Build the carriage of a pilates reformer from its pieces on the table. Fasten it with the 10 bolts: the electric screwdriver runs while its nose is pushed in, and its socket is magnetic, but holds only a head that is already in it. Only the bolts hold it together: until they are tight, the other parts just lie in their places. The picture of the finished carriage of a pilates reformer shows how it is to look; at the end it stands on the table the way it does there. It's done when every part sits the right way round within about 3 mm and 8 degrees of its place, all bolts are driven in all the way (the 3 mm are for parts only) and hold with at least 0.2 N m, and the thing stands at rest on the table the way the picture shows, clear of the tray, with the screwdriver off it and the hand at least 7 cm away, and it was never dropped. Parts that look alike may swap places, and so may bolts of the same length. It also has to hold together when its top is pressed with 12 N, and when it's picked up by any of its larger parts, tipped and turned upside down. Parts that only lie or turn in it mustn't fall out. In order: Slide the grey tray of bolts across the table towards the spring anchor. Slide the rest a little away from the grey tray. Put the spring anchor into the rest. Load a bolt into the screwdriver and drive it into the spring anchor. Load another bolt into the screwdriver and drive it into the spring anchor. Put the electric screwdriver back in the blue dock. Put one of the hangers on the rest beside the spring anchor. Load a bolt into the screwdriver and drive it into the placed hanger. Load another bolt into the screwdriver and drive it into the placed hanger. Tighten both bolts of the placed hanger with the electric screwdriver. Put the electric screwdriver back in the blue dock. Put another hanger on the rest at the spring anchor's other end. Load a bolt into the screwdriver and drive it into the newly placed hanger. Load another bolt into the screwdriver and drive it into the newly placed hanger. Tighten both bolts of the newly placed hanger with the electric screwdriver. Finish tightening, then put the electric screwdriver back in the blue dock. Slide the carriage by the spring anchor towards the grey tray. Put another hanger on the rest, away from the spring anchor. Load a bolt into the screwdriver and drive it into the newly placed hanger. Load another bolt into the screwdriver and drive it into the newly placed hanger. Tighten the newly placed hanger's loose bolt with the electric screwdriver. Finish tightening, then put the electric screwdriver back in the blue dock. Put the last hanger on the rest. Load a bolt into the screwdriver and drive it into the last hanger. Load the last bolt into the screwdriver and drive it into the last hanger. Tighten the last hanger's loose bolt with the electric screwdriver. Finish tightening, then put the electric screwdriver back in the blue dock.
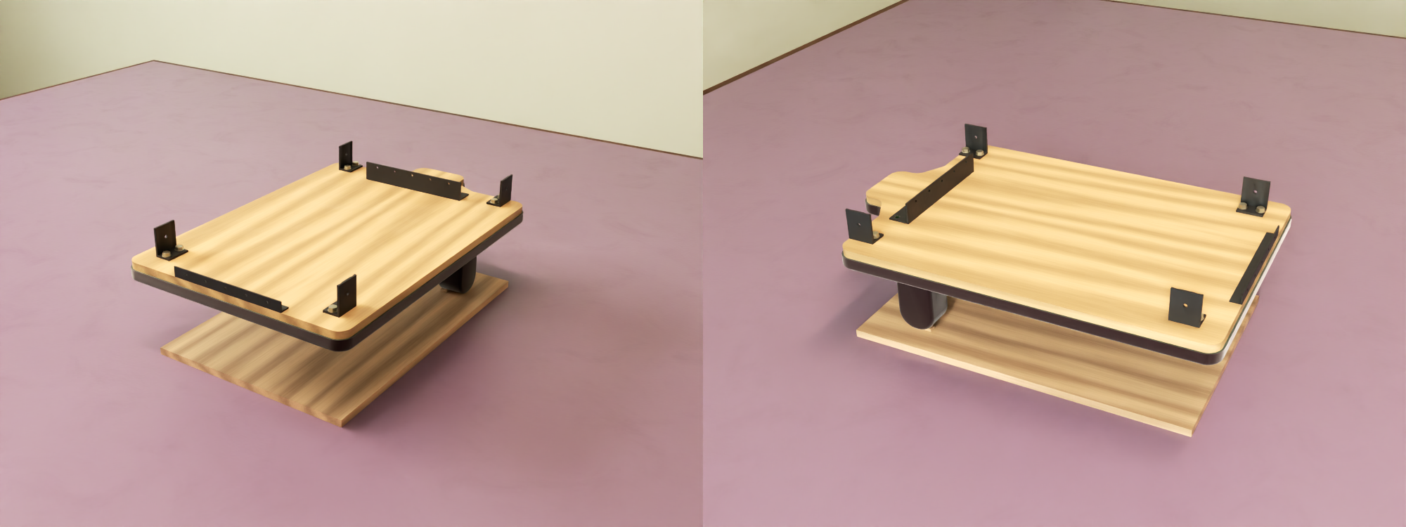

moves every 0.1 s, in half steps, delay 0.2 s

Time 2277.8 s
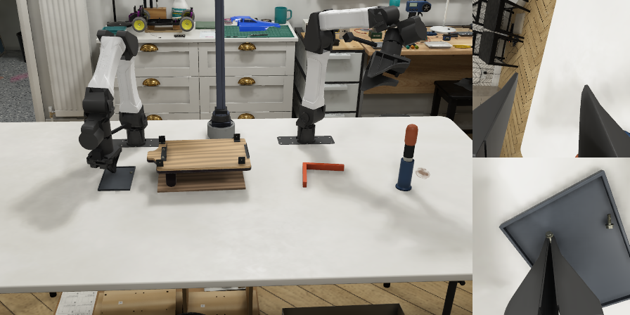C526 R400704643505600502597496475002 L593621627469549418478580556062

L633588509516458581503
L624598505515460580500
L618608502514462575500
L613620503514466571500
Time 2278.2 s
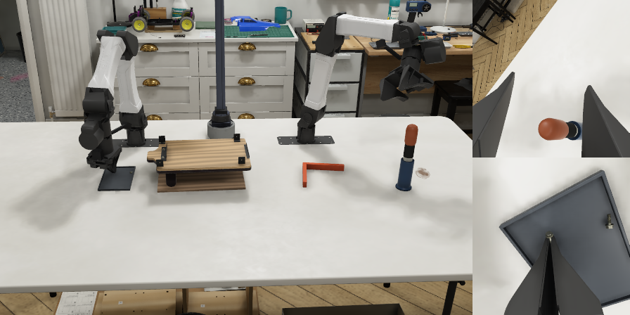C526 R400704643505600502597496475002 L613633630471546416440559554068

L607630504516468570504
L599640506515468568500
L585642510515470565500
L570638512513472562500
